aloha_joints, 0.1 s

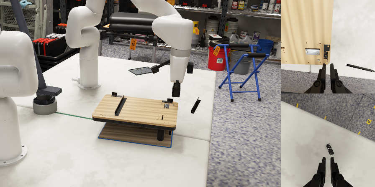R joints -68 11 -7 131 2 38 -9, 179 -771 79, 0 0 -100, -93 -38 0, 11. L joints 27 19 -1 106 0 55 -146, 551 87 150, 0 0 -100, -14 99 0, 10. Camera 670 -1010 610, -22 89 -40, 96 26 5
[0.469, 0.332, -0.009, 1.845, 0.002, 0.960, -2.540, 0.11, -1.195, 0.190, -0.114, 2.281, 0.032, 0.671, -0.150, 0.12]

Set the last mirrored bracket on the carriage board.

[0.460, 0.317, -0.039, 1.839, 0.013, 0.981, -2.426, 0.51, -1.289, 0.197, -0.032, 2.296, 0.008, 0.648, -0.414, 0.12]
